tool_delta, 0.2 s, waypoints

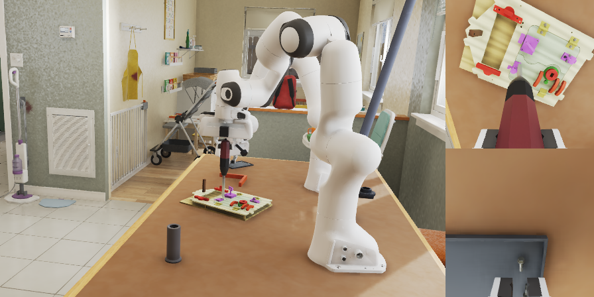R 70 560 2235, -1 100 0, -78 -1 -62, 12. L 25 350 1636, 0 100 2, 99 0 -16, 34. Camera 590, 1 22 98, 100 -4 0

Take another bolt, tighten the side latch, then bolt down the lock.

R500500510499500500500 L500500500500500500466
